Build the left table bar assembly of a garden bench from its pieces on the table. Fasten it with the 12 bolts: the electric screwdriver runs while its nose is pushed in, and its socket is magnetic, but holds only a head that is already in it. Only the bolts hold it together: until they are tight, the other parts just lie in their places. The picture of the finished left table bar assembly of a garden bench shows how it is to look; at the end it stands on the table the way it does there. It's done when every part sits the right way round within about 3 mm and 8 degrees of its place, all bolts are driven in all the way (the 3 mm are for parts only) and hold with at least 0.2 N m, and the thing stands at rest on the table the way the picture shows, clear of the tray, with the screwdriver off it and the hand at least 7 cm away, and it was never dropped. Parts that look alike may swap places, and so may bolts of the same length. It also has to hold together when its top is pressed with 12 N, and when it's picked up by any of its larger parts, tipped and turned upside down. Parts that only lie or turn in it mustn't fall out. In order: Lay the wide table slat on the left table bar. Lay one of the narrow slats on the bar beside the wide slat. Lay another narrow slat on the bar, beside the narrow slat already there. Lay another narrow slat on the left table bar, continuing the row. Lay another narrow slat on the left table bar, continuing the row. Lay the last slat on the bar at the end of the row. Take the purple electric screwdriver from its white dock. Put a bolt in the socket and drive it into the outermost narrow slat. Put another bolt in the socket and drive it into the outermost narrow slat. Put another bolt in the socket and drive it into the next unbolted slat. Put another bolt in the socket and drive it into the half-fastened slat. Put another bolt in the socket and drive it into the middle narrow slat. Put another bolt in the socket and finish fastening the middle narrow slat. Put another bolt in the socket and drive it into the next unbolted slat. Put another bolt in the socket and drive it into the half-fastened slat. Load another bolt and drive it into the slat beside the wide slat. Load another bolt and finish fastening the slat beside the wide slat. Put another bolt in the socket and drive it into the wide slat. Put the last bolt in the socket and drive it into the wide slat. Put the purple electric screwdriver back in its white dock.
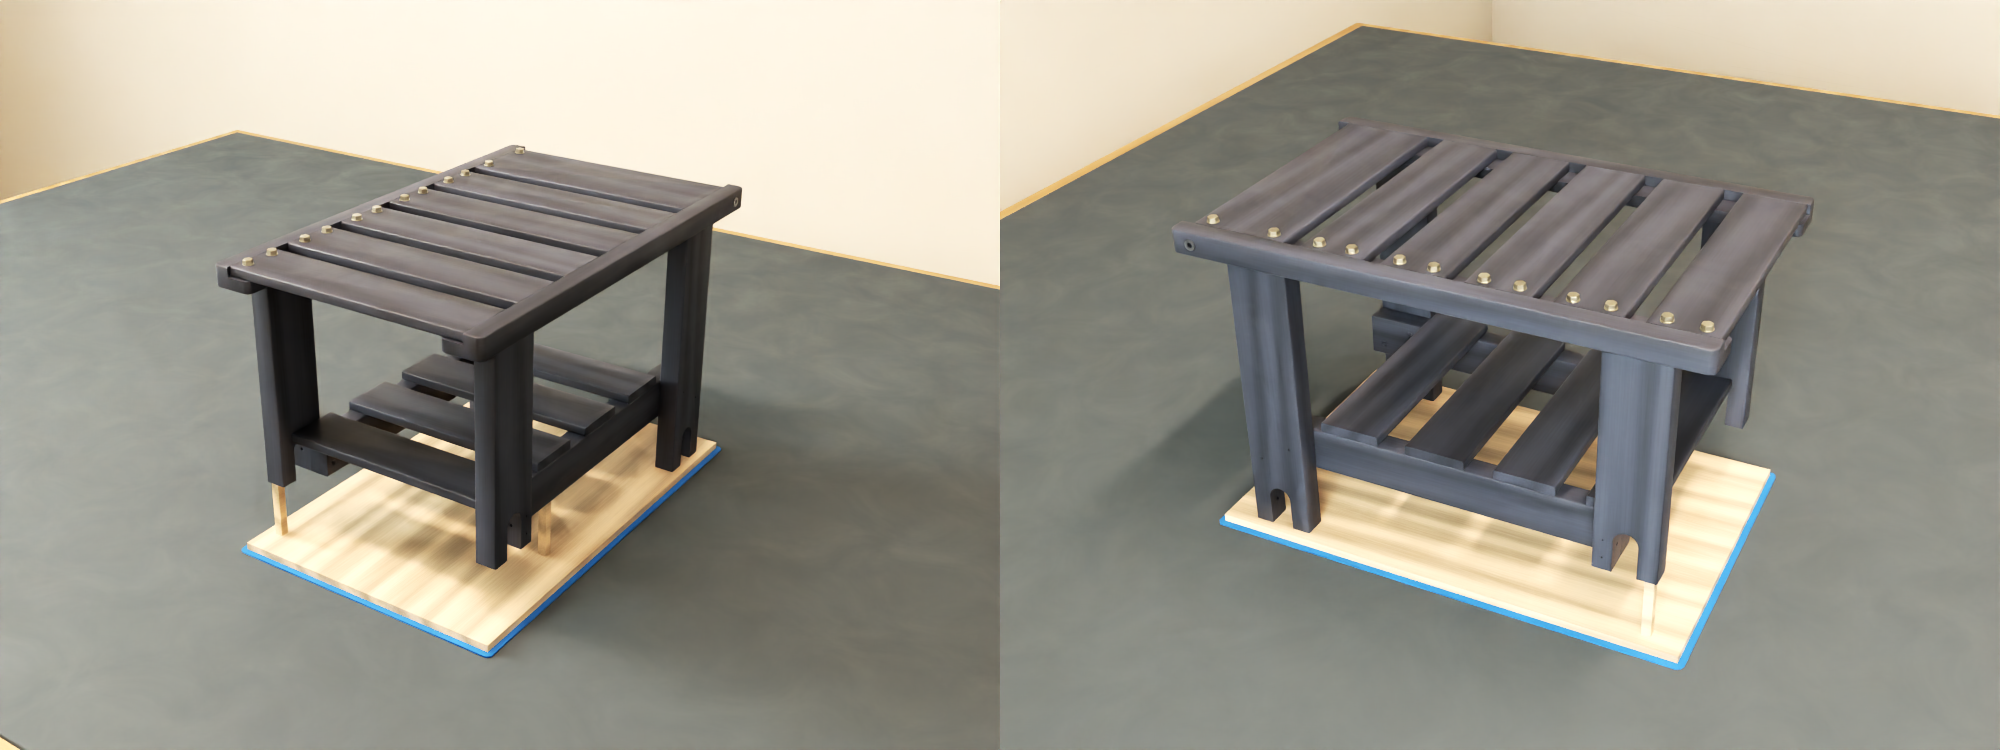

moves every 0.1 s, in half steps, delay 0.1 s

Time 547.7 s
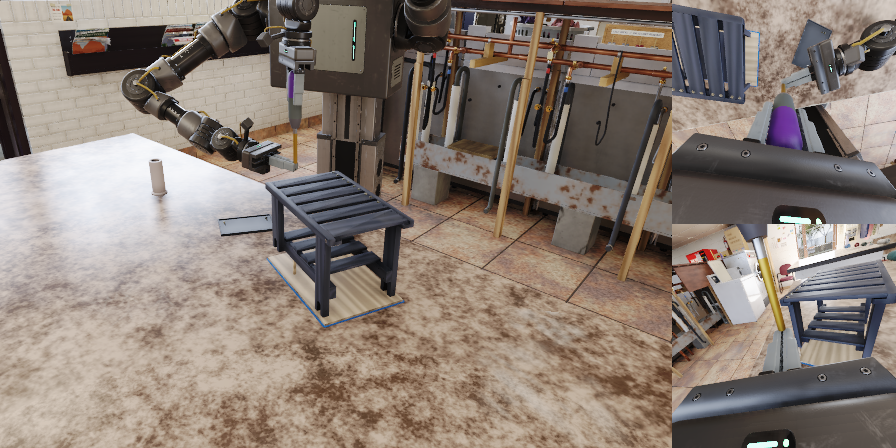C526 R480608554586509450449500414002e369577615 L479568553496600499459499591033e534474529

hold
hold
hold
R498502502 L500496500
R490502508506502498500 L500490502
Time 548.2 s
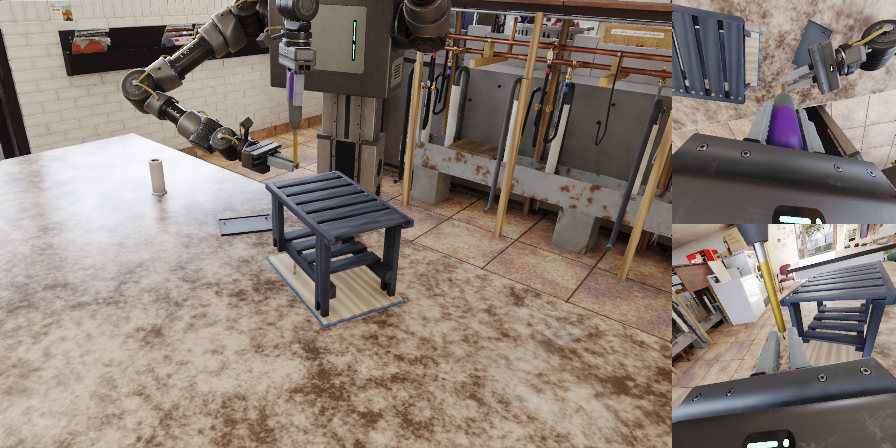C526 R480608554586509450449500414013e368577615 L479568553496600499459500591033e534474529

R478502512516502498500 L500484502
R464508514538504494500 L500476502
R458514510556508493496 L502472498
R458522506570514491500e472458506 L508468492
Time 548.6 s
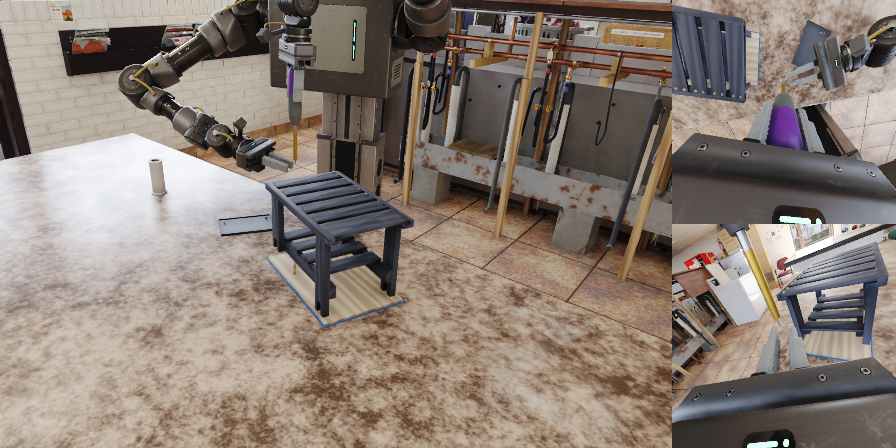C526 R474610556585517450447521418013e364572619 L479564553496600499459500591033e536472530

R462524502576518491500 L518468480
R466526502578520491506 L536466456
R466524502578524493500 L553462430e578482493
R468524500576528493500 L567462417
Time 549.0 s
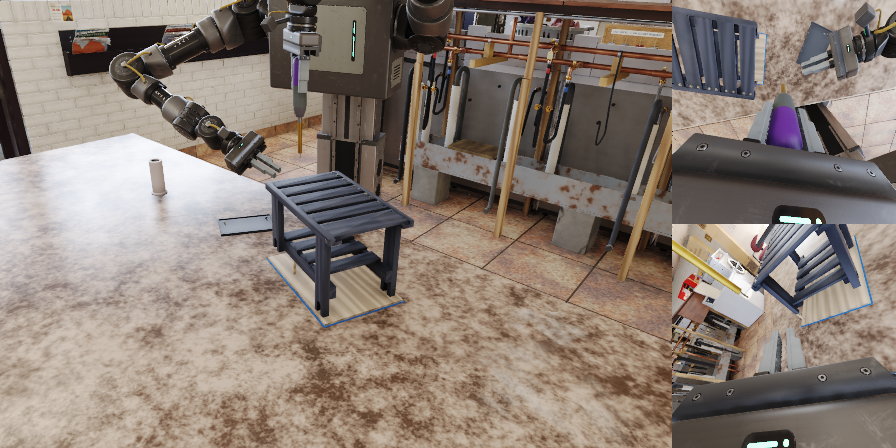C526 R466615557580537453441561448009e360565618 L485558545496600499459500591033e546469529

R470524500574532493500 L571466413
R470524500572536495500 L573474413
R470524502570540495500e498464472 L571480411
R470524500568542497500 L571488411
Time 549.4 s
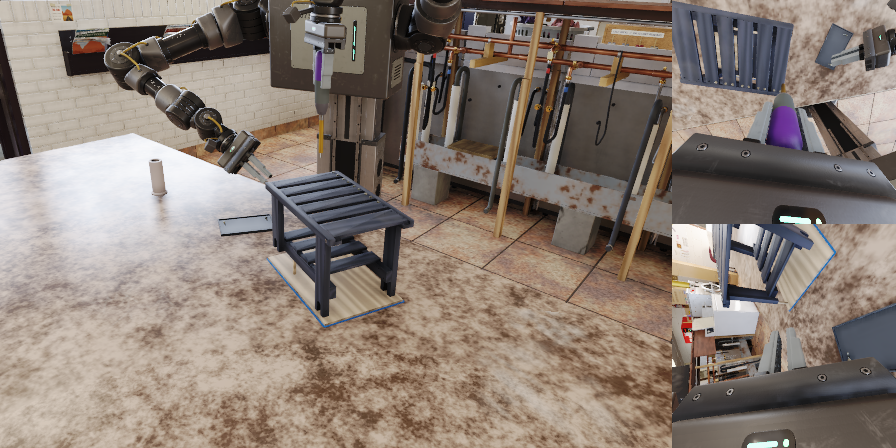C526 R461619557573553457438578491009e359560616 L497553530496600499459499591033e559468528

R470524502568546497500 L575494409e566508497
R470522500566548499500 L575502409
R470522502564552499500 L575508409
R470522500560556501500 L573514411
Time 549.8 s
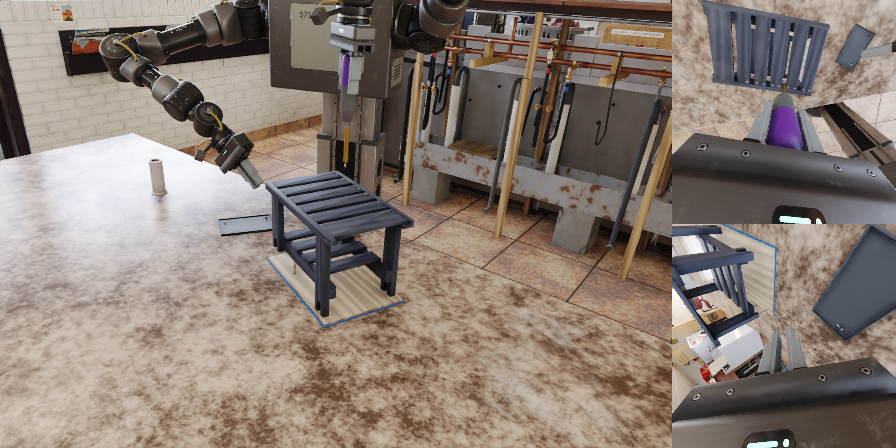C526 R454624557560571465449569551009e360552609 L513553509496600499459499591033e576472526

R472522502556556503500 L571518415e538520494
R470522500554558505500 L567524419
R470522502552560506500 L557528427
R470522502550564508500e526472448 L538530448
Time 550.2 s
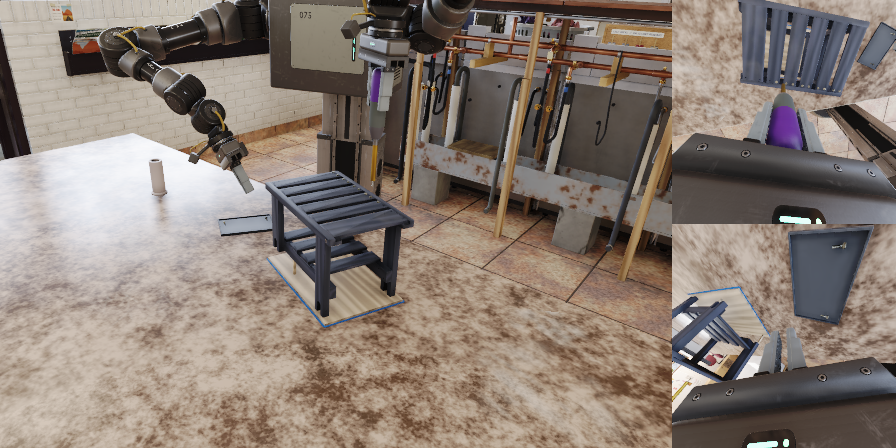C526 R448629557546584472476542588009e363547600 L526558493496600499459499591033e583477524

R470522502548566508500 L520528470
R468524502544568510500 L506520490
R468524502540570512500 L500512498
R468524502536572514500e536486450
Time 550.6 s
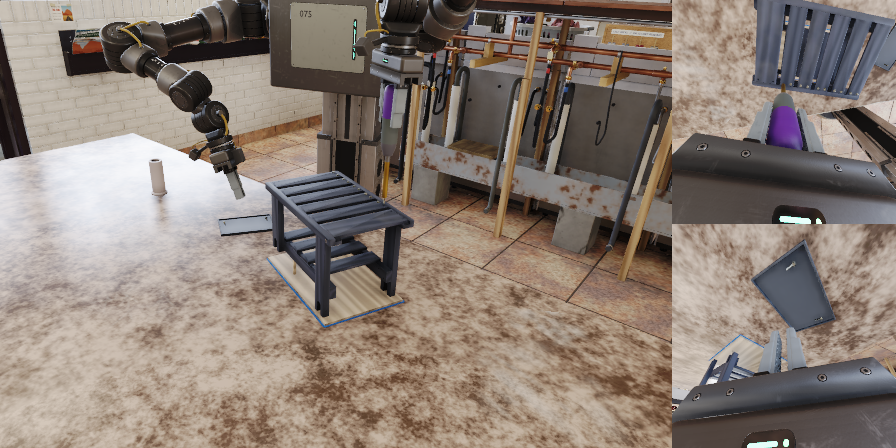C526 R442633557530594482518513598009e368544591 L529562489496600499459500591033e584479522

R470526502534572516500 L498500502
R470530502532574518500 L500500502
R472536504528574520500
R474538504524572520500 L500500500
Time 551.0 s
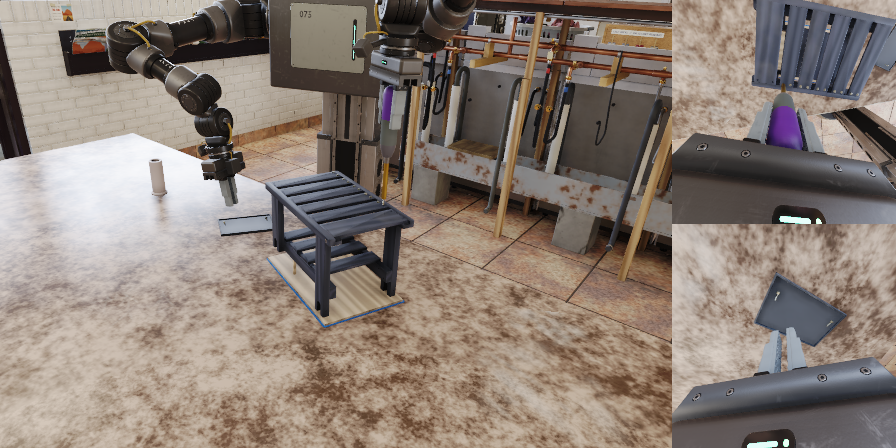C526 R436639557512599493563498578009e376544582 L529563489496600499459500591033e584480522

R478538504518564520500e544516462 L500500500
R486532502512546516500 L500500502
R494526500506528510500 L500502502
R498514500502512504500
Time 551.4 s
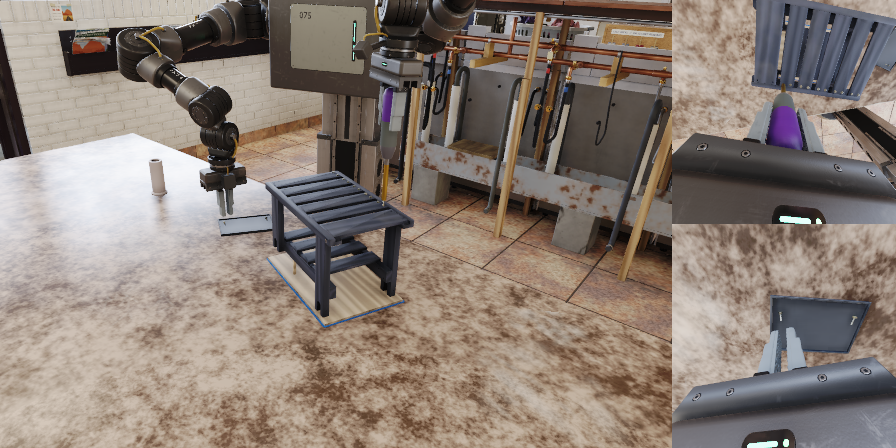C526 R433646558500600500585500552009e383547577 L529564489496600498459500591033e584480522

L500502502
L500502502
L500504502
L500504502
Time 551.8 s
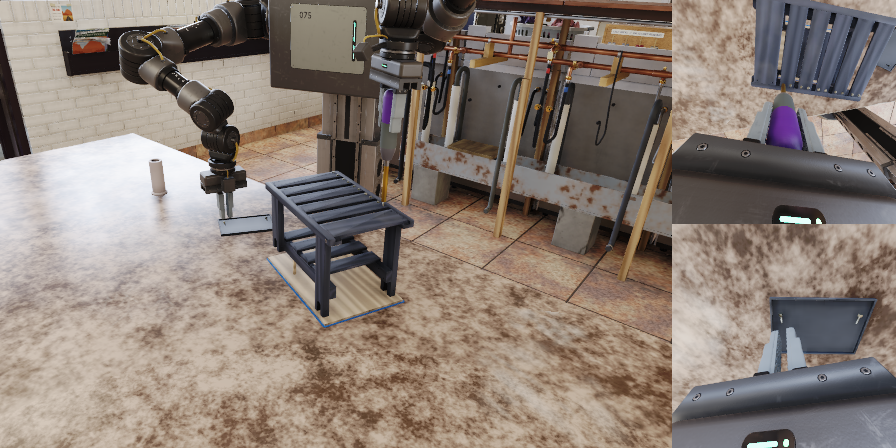C526 R433647558500600500586500551009e383548576 L529565489496600498459500591033e584481522

hold
hold
hold
hold
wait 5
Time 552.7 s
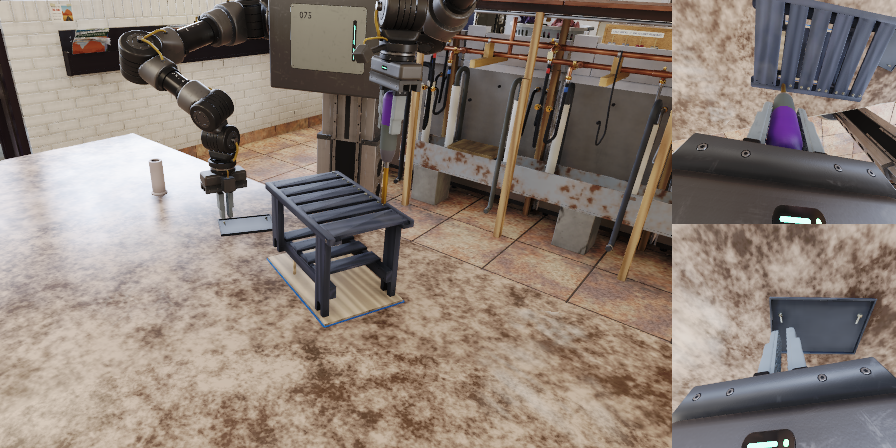C526 R433647558500600500586500551009e383548576 L529565489496600498459500591033e584481521

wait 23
R500500502500502502500 L500500500
R498504502498506504500 L500504500
R498510504496510510500 L500506502
R494516506492516518500 L500508502
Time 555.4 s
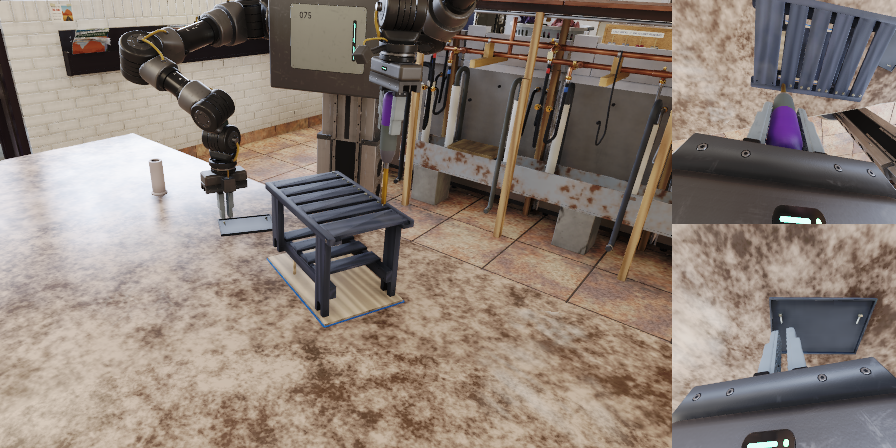C526 R433647558498600499587502549009e384548576 L529565489496600498459500591033e584481521

R494518506490520522500 L500512502
R496516504490518518500 L502512500
R498512500492512512500 L502510500
R498512500
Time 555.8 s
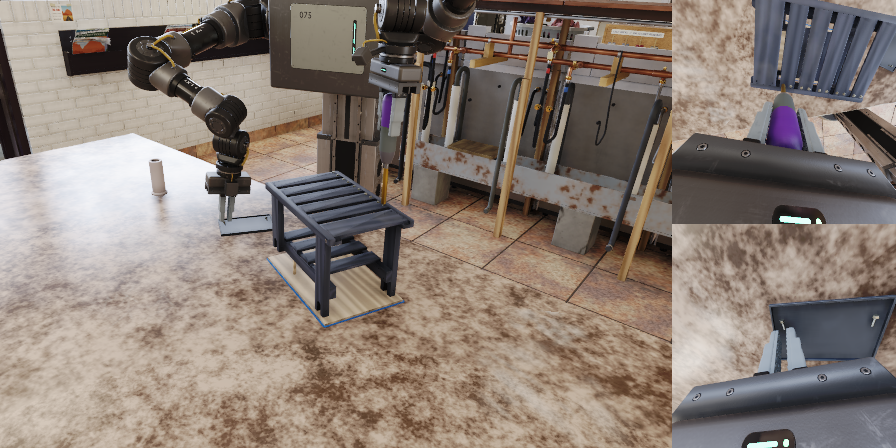C526 R432650559485599494591516538009e391552572 L529566489496600498459500591033e584482521

R498510500 L500510500
R498510500
R500506500
R500506500 L502508500
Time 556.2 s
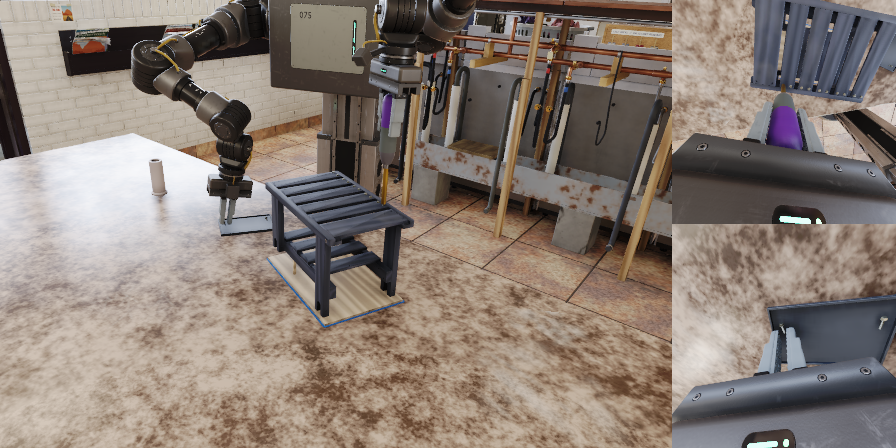C526 R431652559484598493591518536009e391553572 L529567489497600498459500591033e583482521

R502504500
R504504500502500498500
R504502500502500496500
R504500500504500492500
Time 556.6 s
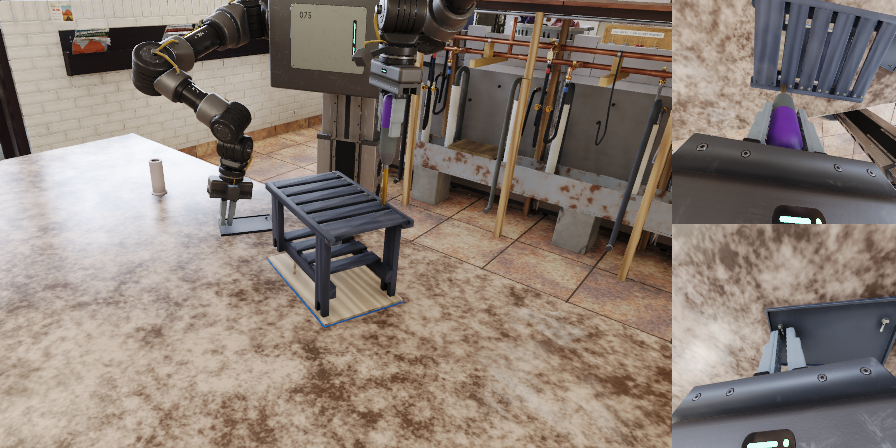C526 R432653559484599494592517537009e391554572 L529567489496600498459500591033e584482521

R504502502504500490500
R504504502506500486500
R504504502508500484500
R502504500508500482500
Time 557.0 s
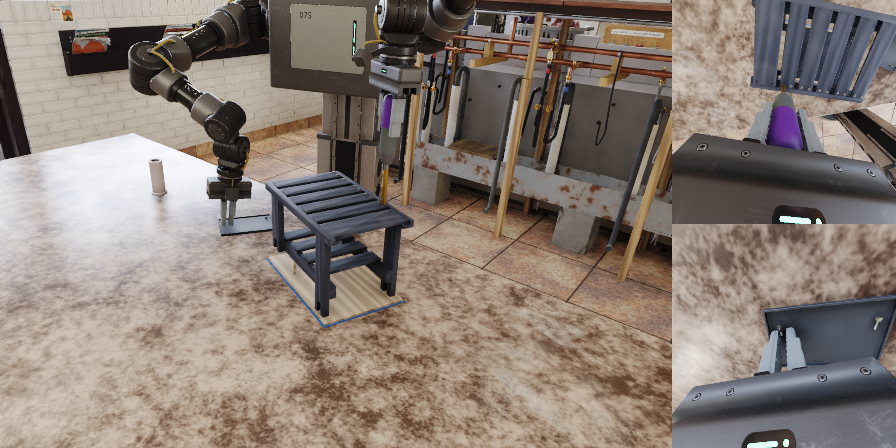C526 R433653560492600497593509537009e387554576 L529567489496600498459500591033e584482521

R502504500506500486500
R500504500502500492500
hold
hold
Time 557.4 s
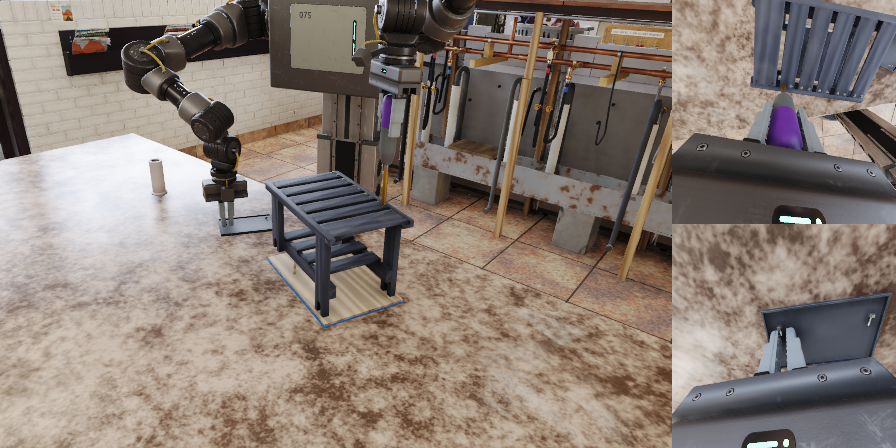C526 R433654560500600500593500537009e383554578 L529567489496600498459500591033e584482521

R500504500500500500491
hold
hold
hold
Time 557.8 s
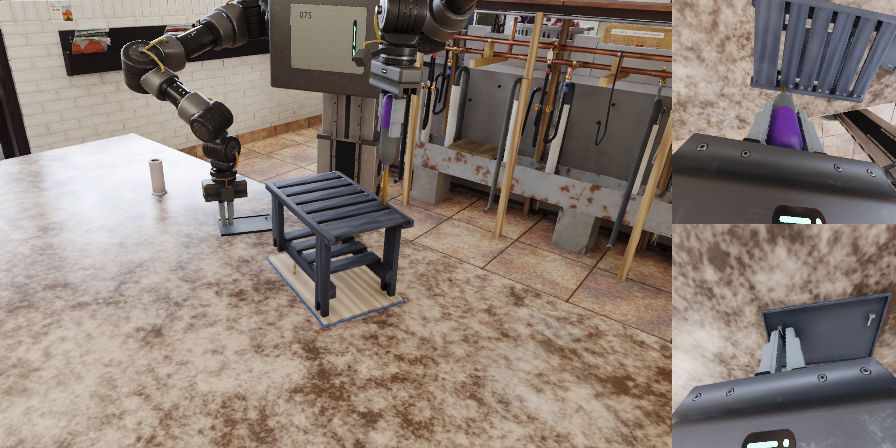C526 R433654560500600500593500537002e383554579 L529567489496600498459500591033e584482521

hold
hold
hold
hold
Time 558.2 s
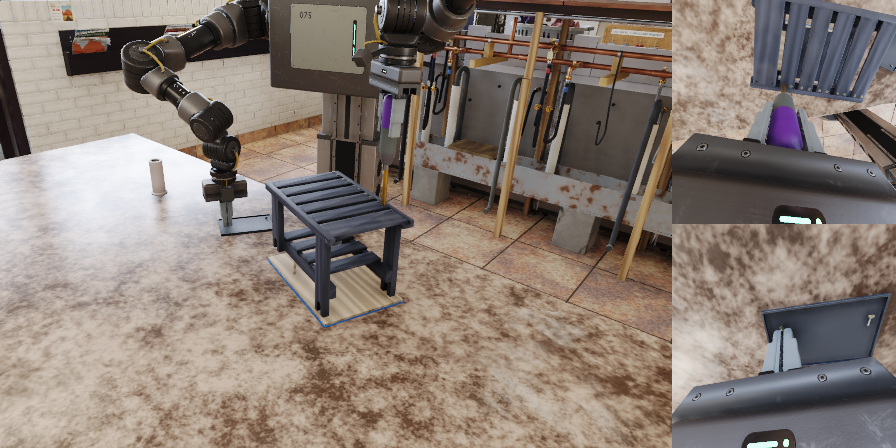C526 R433654560500600500593500537002e383554579 L529567489496600498459500591033e584482521

hold
hold
hold
hold
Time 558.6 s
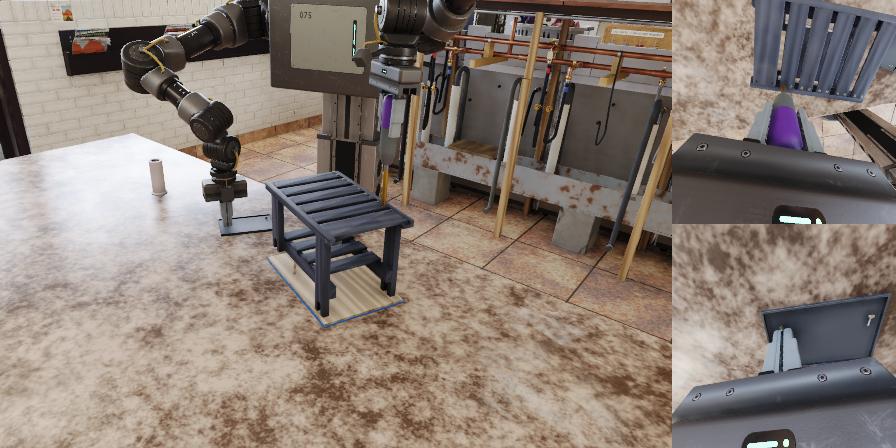C526 R433654560500600500593500537002e383554579 L529567489496600498459500591033e584482521

hold
hold
hold
hold
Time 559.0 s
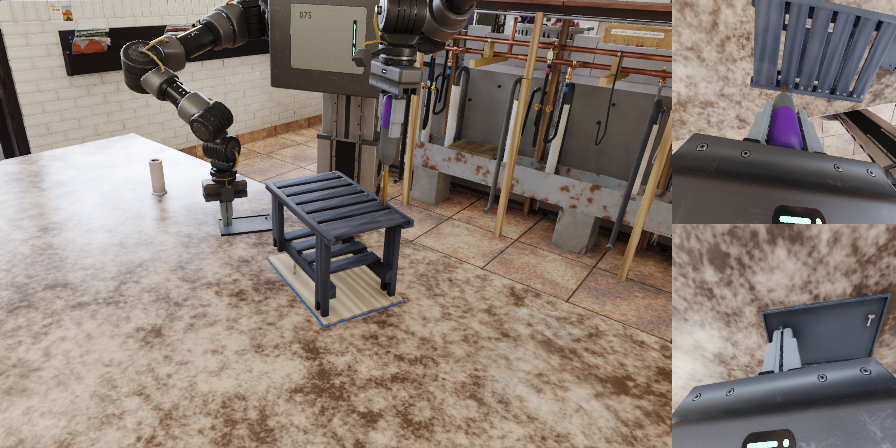C526 R433654560500600500593500537002e383554579 L529567489496600498459500591033e584482521

hold
hold
hold
hold
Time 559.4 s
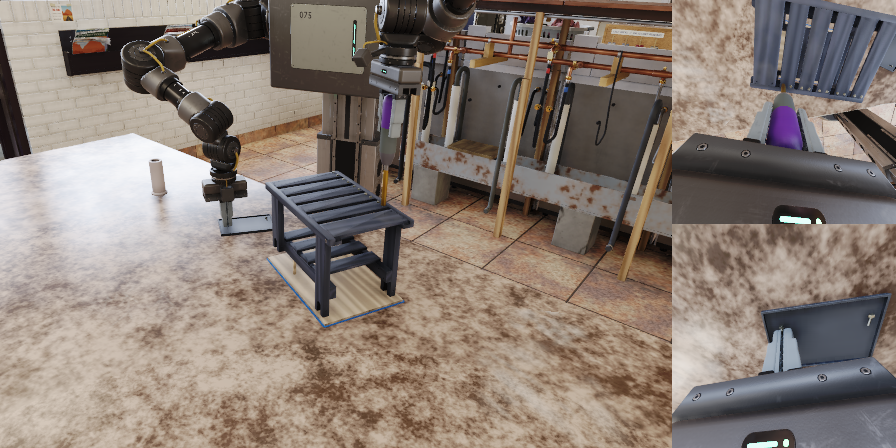C526 R433654560500600500593500537002e383554579 L529567489496600498459500591033e584482521

R500502498
R502494498500496500500 L500508500
R502484498498490498500 L500510500
R508470498494472492500e480474508
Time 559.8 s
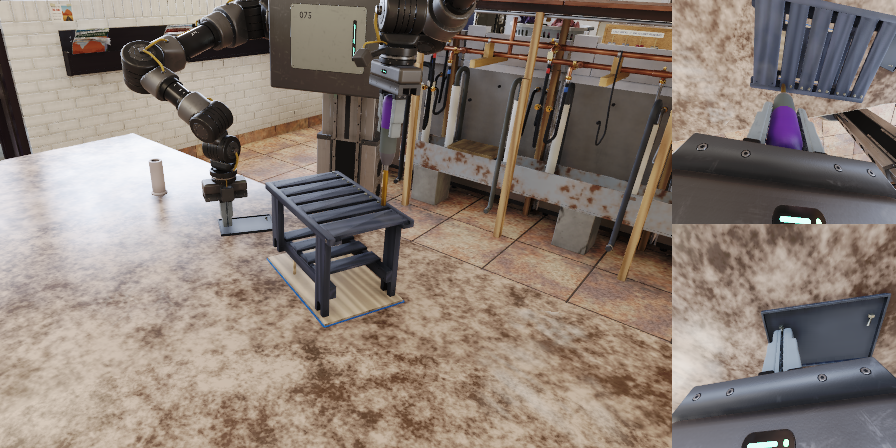C526 R433653560500600500592500539002e383553578 L529567489496600498459500591033e584482521

R514462498488452486500
R522458498482436482500
R528460498478430480500
R530464498476428480500e460484536
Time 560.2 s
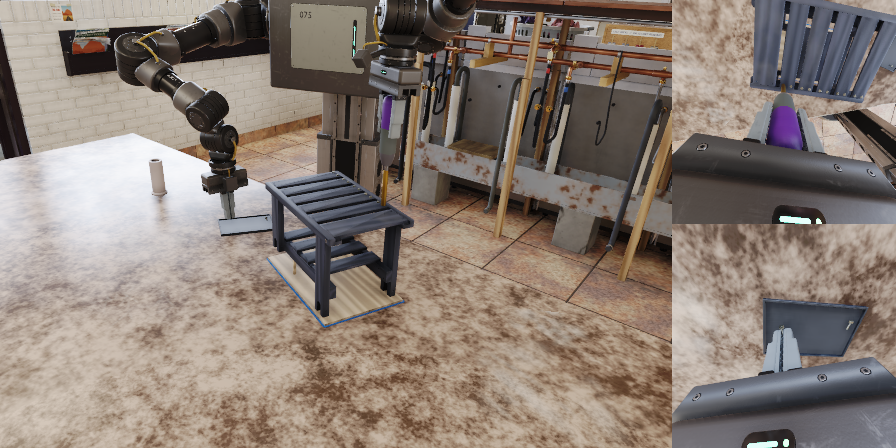C526 R436646559511599493574497567002e376548583 L529567489496600498459500591033e584482521

R530466498472430482500 L500508500
R530468498470430486500
R530470500466432488500 L502508500
R530472500462432488500
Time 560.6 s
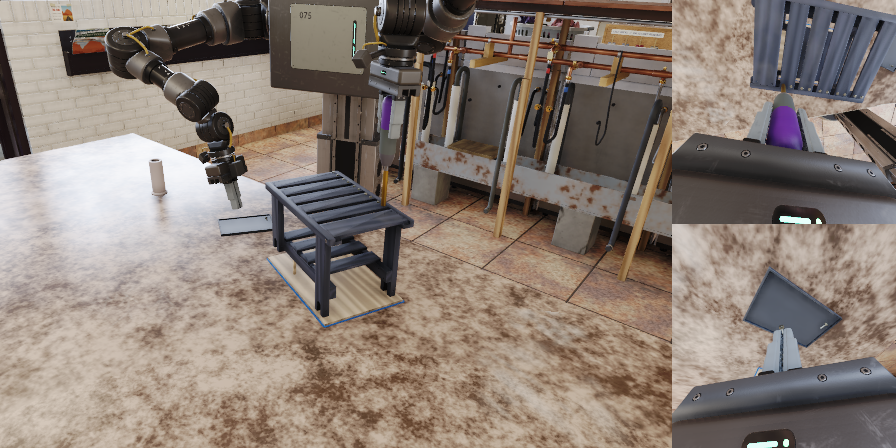C526 R442639559527595484534506594002e369547591 L529567489497600498459500591033e583483521

R530474500460434490500e470506544 L500510500
R530474498458434492500
R530476496454436494500
R528476496452438494500
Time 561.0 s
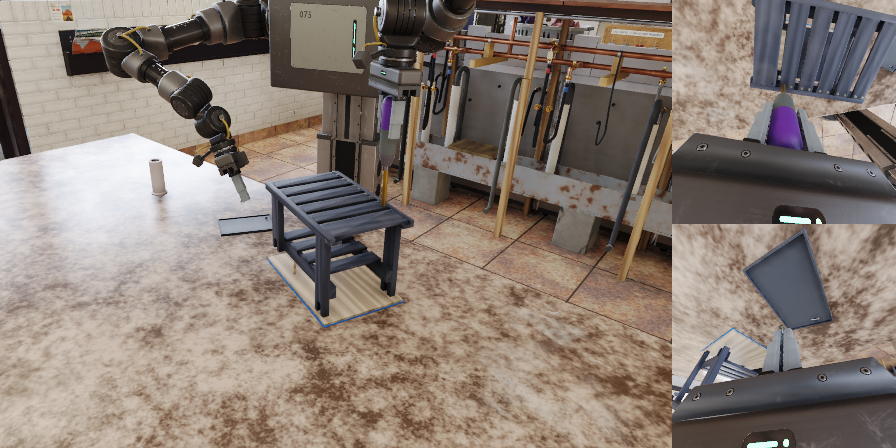C526 R448634559543587475491532594002e364549599 L529568489497600498459500591033e583482520

R528474496450440496500
R526474496446442497500 L502508500
R526474498444444497500
R526474498442446499500e486520538 L502510500
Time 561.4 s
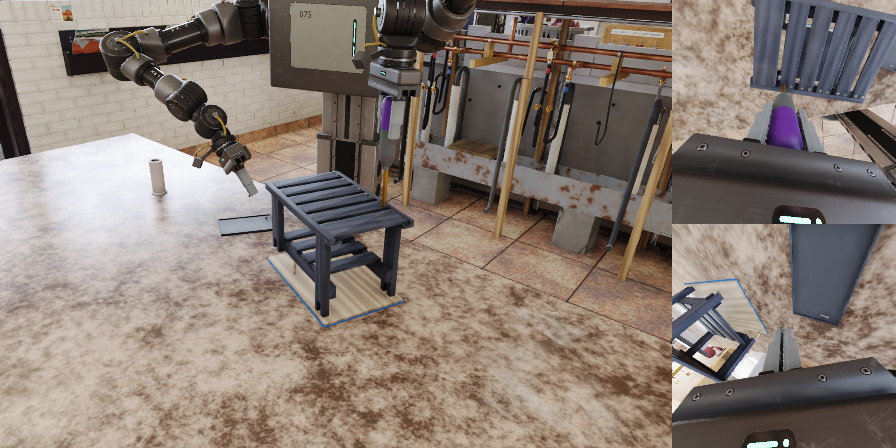C526 R454629558557575466458561567002e361553607 L529568489496600498459500591033e584483520

R528472498440450501500
R528474500436452503500
R528472498436454503500 L500510500
R526474498434458505500e498524524
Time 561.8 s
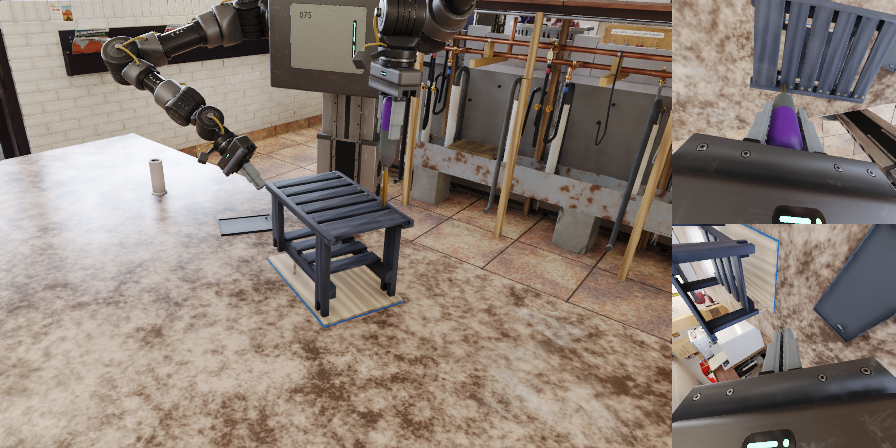C526 R459623558568561460441579520002e359558614 L529568489496600498459500591033e584483520

R528474496432462505500
R530474496430464505500 L502512500
R530474496430466507500
R530472496428470509500
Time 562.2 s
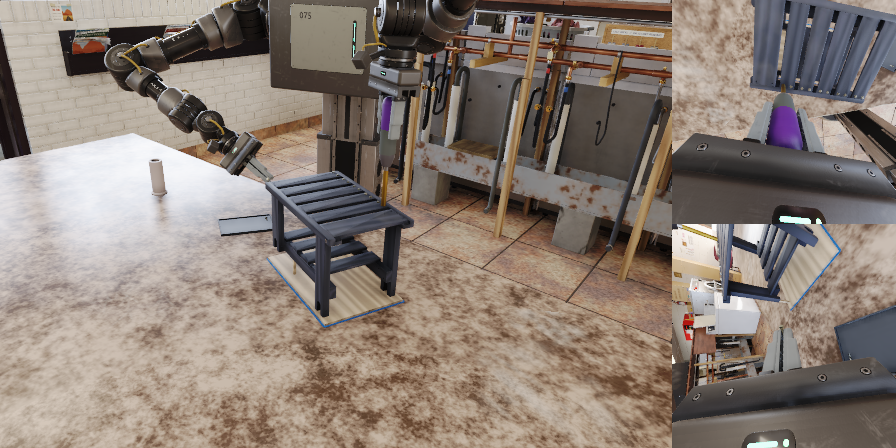C526 R465618558577544454439573468002e360563617 L529568489496600498459501591033e584483520

R532472496426474509500e512530506
R536472494426478509500
R538474492424480509500
R540478488428484509500
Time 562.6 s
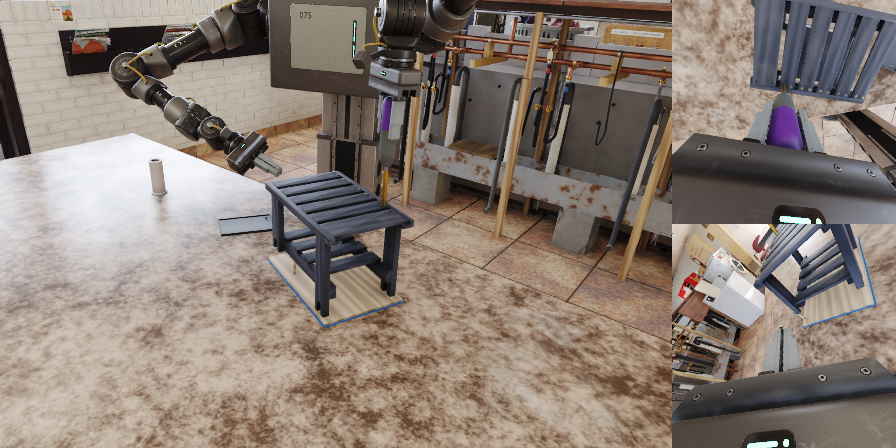C526 R471612557583526451444542428002e363569618 L529568489496600498459501591033e584483520

R542480486430488509500
R536486486446492507500
R526494486466496506500e522520482
R514500490484498502500
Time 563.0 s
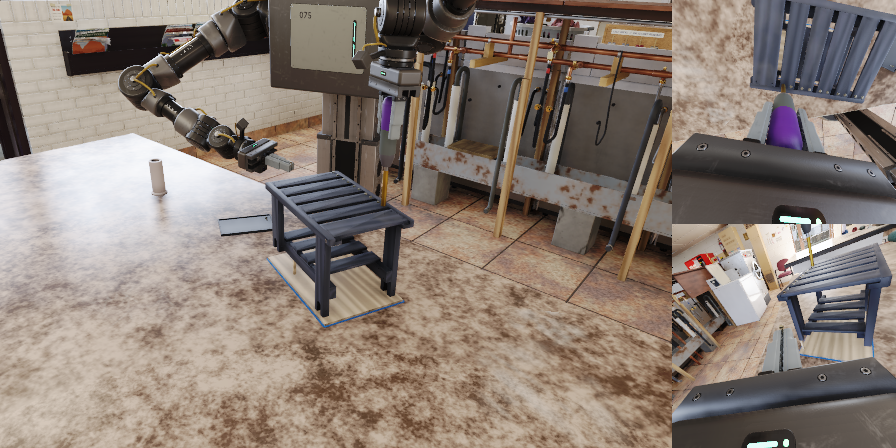C526 R478609555586511450449507414002e367576616 L529568489496600498459501591033e584483520

hold
R502502500500500500500
R500500498
hold
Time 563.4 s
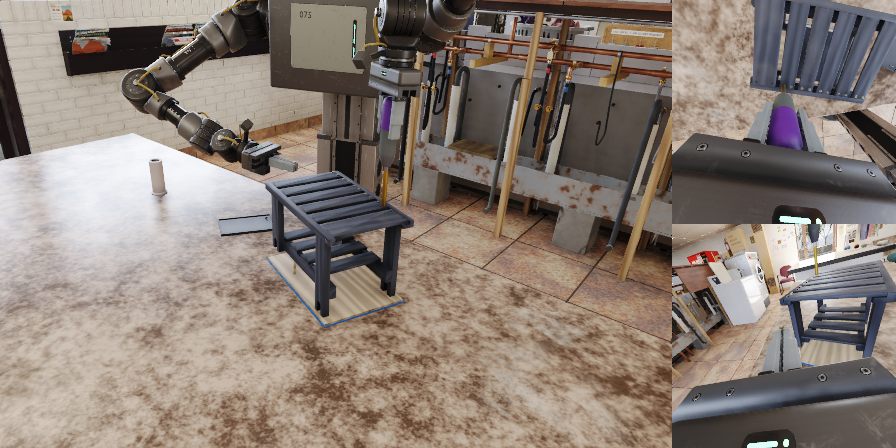C526 R480609554586508449449500414002e369577614 L529568489496600498459501591033e584483520

hold
hold
hold
hold
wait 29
